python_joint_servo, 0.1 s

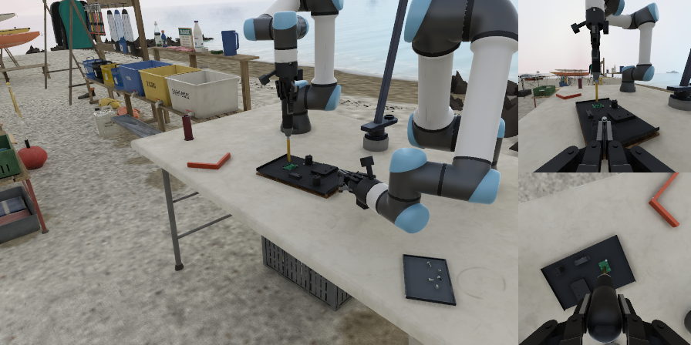R joints 29 0 104 104 90 44, 416 -71 252, 0 0 -100, -26 -97 0, 36. L joints -22 32 115 57 36 0, 455 223 97, -25 -97 0, -97 25 0, 3. Camera 1263 898 590, -54 -73 -41, -79 61 -6
right.servo_j([0.504, 0.003, 1.813, 1.811, 1.571, 0.765])
right.gripper.move(0.036)
left.servo_j([-0.375, 0.552, 2.007, 0.991, 0.631, 0.002])
left.gripper.move(0.003)

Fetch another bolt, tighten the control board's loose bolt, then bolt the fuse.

right.servo_j([0.474, 0.020, 1.799, 1.814, 1.573, 0.736])
right.gripper.move(0.021)
